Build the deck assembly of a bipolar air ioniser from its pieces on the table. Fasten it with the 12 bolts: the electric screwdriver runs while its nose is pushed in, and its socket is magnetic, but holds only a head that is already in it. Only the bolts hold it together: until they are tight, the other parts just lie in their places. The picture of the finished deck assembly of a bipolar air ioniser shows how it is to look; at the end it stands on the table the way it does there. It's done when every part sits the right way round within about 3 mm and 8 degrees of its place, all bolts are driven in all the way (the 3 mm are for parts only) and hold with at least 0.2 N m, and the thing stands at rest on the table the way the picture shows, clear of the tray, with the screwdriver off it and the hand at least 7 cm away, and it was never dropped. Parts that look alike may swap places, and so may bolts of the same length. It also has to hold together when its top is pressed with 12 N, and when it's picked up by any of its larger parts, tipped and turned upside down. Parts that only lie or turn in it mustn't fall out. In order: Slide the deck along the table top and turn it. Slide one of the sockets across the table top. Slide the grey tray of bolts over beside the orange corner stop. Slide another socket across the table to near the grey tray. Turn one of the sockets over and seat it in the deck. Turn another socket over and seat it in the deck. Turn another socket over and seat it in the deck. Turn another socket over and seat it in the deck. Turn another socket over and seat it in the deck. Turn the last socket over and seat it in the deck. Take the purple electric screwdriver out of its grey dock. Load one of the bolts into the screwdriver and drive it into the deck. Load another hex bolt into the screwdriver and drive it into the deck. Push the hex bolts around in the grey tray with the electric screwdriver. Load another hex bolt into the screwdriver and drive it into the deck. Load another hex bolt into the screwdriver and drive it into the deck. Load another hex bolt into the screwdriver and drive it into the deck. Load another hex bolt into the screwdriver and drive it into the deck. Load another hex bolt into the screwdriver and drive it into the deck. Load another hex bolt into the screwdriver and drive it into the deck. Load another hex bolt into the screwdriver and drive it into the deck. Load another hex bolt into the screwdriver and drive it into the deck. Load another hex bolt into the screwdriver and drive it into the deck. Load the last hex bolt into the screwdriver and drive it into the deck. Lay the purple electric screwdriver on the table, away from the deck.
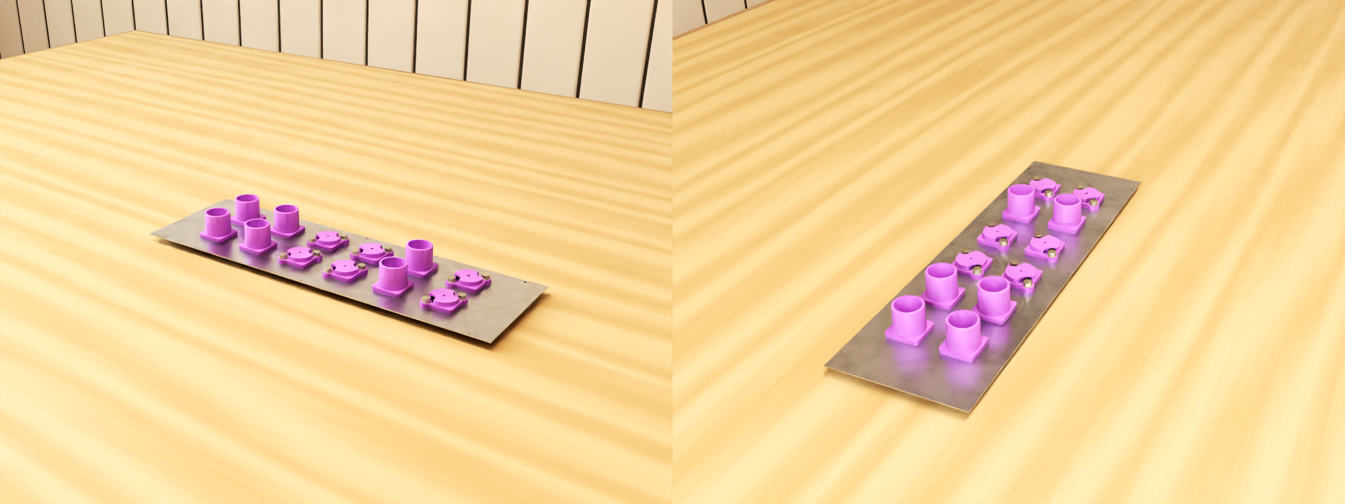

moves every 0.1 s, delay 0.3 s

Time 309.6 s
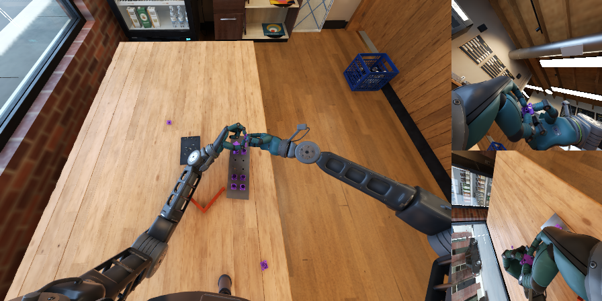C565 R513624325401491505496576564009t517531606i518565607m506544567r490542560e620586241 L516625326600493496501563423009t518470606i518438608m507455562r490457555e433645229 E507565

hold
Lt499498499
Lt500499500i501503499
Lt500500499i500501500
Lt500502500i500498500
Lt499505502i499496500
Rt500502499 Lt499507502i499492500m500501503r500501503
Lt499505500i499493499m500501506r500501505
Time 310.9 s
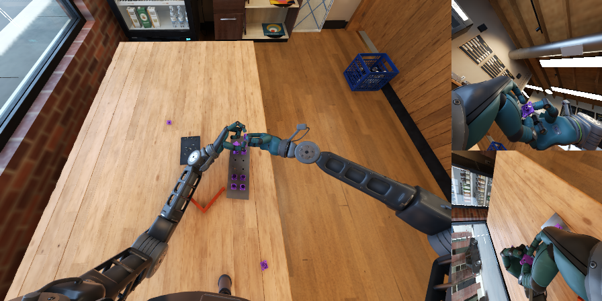C565 R512624325401491505496576564008t518531606i518564607m506544567r490542560e620586242 L516625326600493496501563423019t517477607i517429607m507456568r490459561e433645229 E507565

R519503499501499497500 L489500501r500500501
R523503498502498493500 L484501500500500501500e484500501
R517502498503497487500 L483502499501501504500
R510500499505495484500e503470507 L485501500501501507500
R507501500505494483500 L489499501501501509500
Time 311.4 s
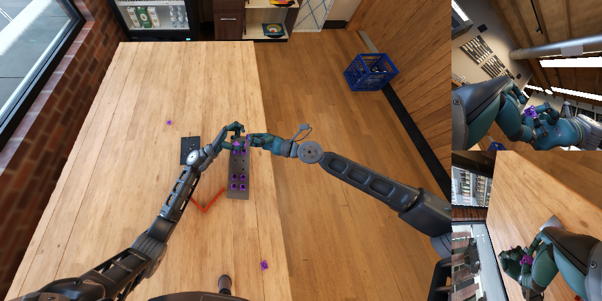C565 R518625325400494504498576565008t518531606i518564607m506544567r490542560e622585238 L513625326600493496501563423017t517476607i517430607m507457574r490460566e429645229 E507565

R506501498504495483500 L493500501501501510500
R504501498504495483500 L494500500501501510500
R504501498505495482500 L495500499501501509500
R504500498505495482500 L495501500501500509500
R504500498504495483500 L496501500502501510500
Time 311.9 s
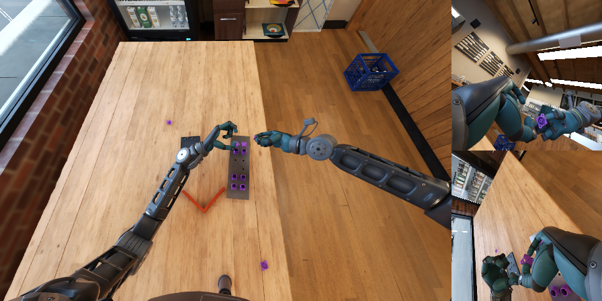C565 R526628319403524497514569571008t518531606i518564607m506544567r490542560e626571238 L511627322599508494490564424017t517476607i517430607m507457574r490460566e420645229 E507565

R504501498504495483500 L497500500502501510500
R503501498505495483500 L496500500501501510500
R503501497505495482500e493483508 L496500499501501510500
R503501498504495482500 L496500499501501510500
R503501498504495483500 L496500500501501510500
